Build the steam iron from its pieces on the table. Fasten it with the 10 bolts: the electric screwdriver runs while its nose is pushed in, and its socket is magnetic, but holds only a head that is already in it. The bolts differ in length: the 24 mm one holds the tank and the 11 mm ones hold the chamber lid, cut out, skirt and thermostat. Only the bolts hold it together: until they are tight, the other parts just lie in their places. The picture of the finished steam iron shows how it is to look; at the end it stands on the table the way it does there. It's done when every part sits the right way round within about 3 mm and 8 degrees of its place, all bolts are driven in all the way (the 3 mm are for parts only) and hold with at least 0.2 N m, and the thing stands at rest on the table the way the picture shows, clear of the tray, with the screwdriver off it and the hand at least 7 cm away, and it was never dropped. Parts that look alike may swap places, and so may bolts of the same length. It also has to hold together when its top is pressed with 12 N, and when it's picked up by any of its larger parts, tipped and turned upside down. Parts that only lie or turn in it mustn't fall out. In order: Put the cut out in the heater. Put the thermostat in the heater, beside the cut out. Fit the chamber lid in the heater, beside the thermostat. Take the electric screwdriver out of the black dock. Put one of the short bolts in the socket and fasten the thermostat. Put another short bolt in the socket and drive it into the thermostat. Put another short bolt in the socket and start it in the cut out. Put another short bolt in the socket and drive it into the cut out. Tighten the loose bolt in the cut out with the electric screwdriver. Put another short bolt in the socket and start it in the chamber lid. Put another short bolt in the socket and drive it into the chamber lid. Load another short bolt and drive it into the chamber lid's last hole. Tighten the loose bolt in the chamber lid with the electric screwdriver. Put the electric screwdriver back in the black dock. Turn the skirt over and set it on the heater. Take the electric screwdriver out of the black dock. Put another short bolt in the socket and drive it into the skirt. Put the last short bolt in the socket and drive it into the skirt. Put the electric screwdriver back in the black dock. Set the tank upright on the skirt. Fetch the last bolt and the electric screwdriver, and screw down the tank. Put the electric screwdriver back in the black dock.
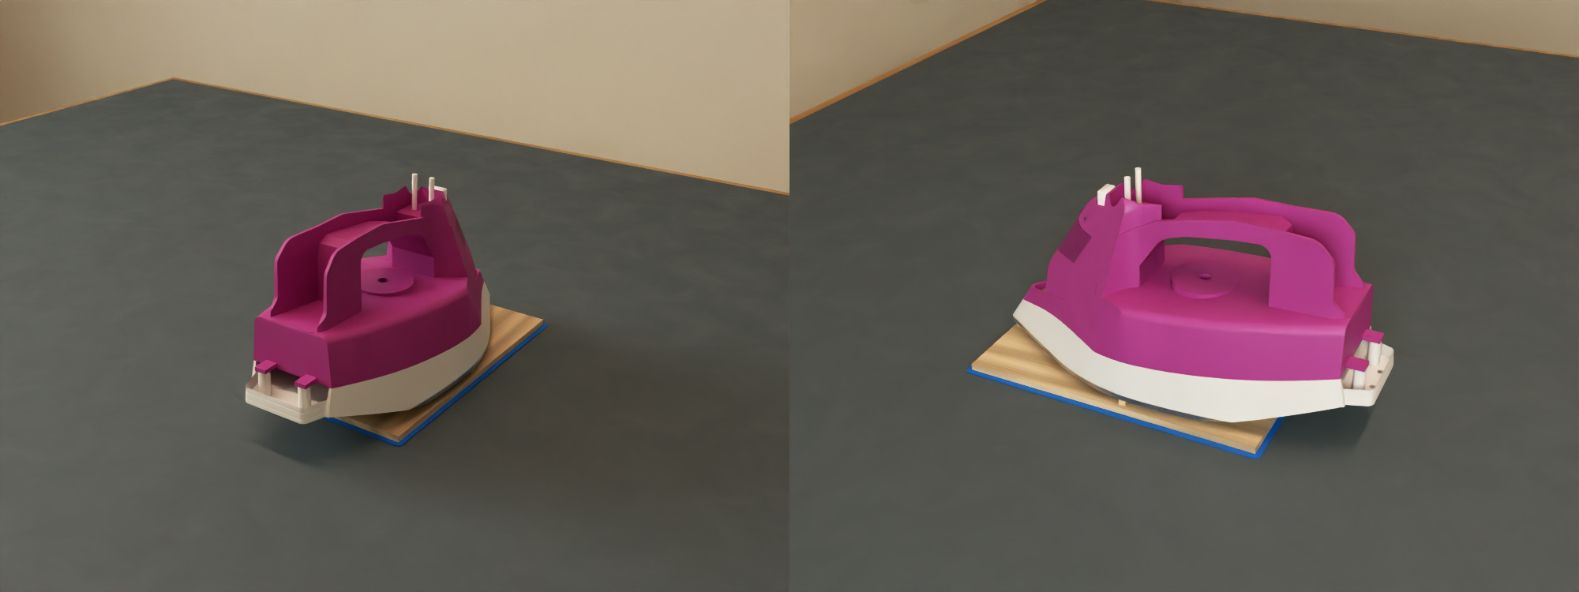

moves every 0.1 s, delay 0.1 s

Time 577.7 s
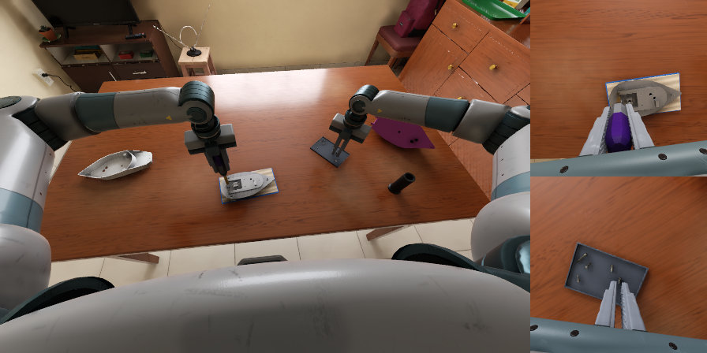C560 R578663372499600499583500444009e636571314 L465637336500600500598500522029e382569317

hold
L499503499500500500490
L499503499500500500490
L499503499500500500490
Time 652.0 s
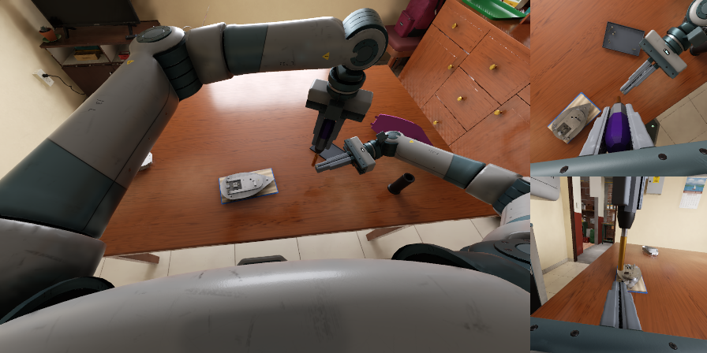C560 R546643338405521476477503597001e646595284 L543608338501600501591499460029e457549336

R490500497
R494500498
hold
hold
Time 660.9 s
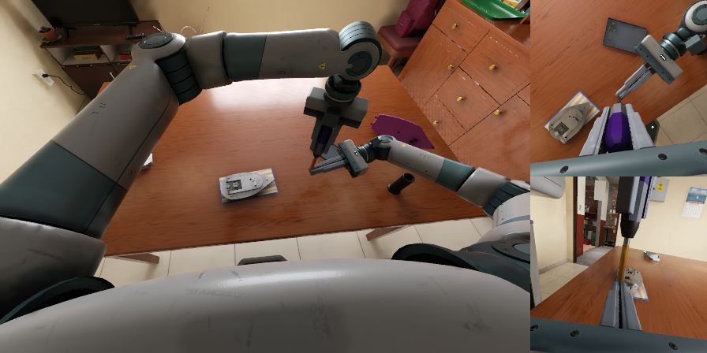C560 R542643337405519476475500597001e644598284 L542611337501600501593499463029e457551336

L499499498500473500500
L499499498500470500500e503506499
L499499499500470500500
L499499499500470500500
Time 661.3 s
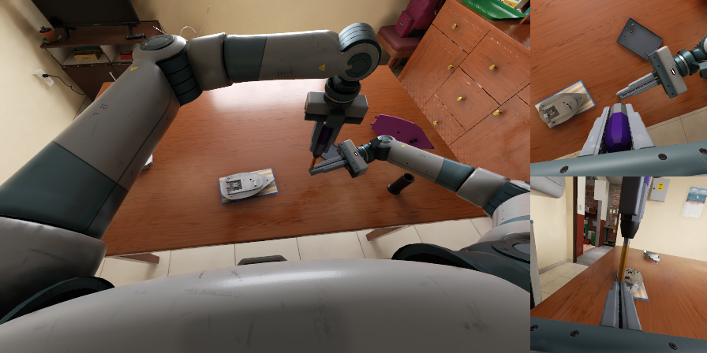C560 R542644337405519476475500597001e644598284 L542612337500600501600500492029e457552336

L499500499500469500500
L499499498500469500500
R500499499 L499498498500469500500
L499498498500469500500
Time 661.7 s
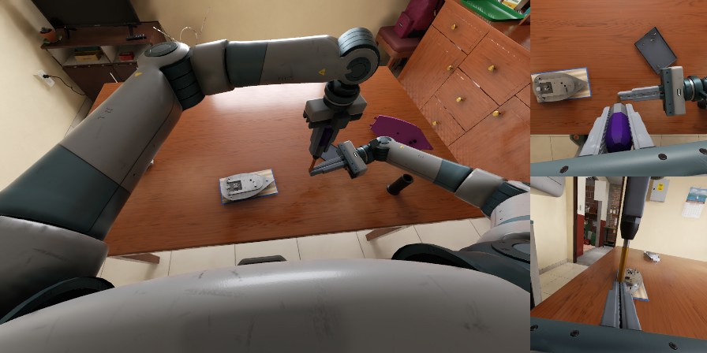C560 R542645337405518476475500597001e644598284 L542613337500600501596500528029e457554336

L498498498499469500500
L498498498499469500500
L498498498499470500500
L499498498499476500500
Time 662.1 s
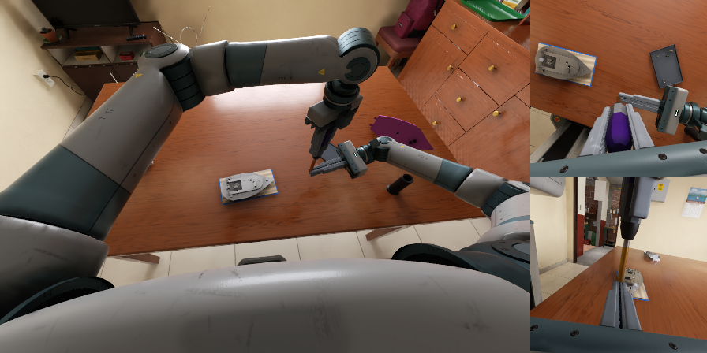C560 R542645337405519476475500597001e644598284 L542613337500600500580500560029e457555336

L499499498499484500500
L499499498499496500500
L499499498500507500500
L499499499500514500500
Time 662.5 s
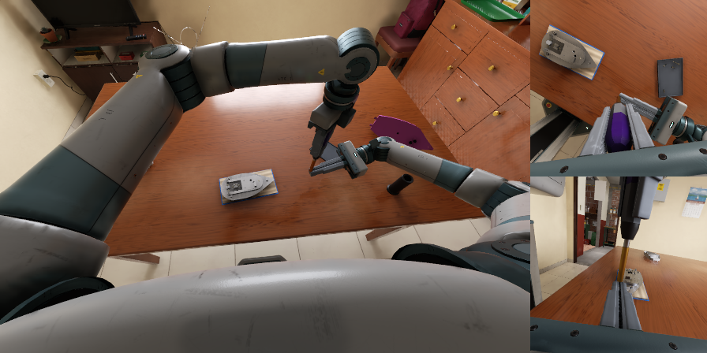C560 R542645337405519476475500597001e644598284 L542614337500600500569500573029e457555336

L499499499500517500500
L499499499499513500500
hold
hold
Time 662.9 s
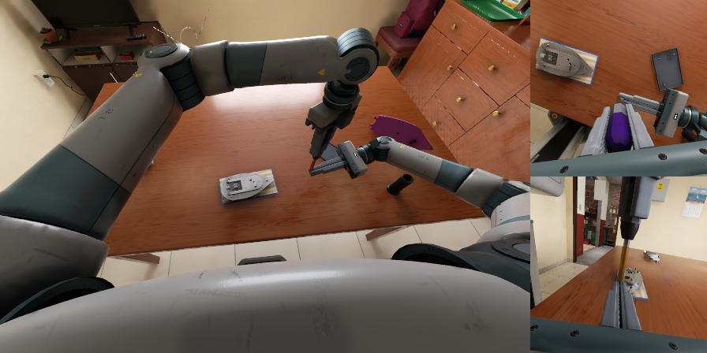C560 R542645337405519476475500597001e644598284 L542614337500600500580500560029e457555336

L499499498500501500500
hold
hold
hold
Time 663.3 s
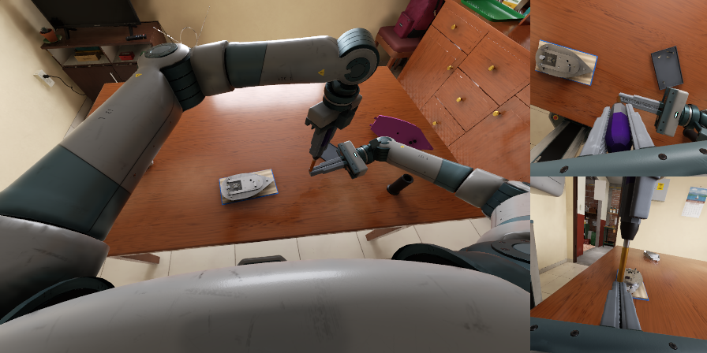C560 R542645337405519476475500597001e644598284 L542614337500600500581500559029e457555336

hold
hold
hold
hold
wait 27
